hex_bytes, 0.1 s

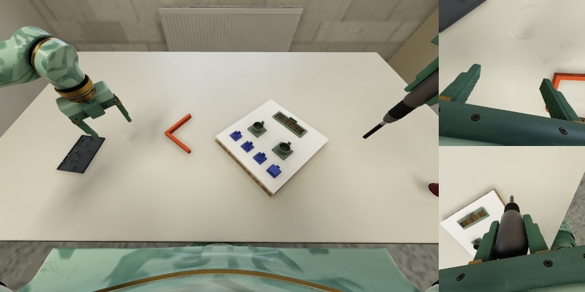R 413 213 261, 0 100 0, 39 0 -92, 34. L -326 375 306, 0 100 0, 77 0 64, 90. Base. Head 0 58. Camera 511, 0 85 53, 100 0 0

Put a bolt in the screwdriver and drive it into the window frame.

6FC75E7FE8047FB786FFF8C57338348008008002EF800800800800800
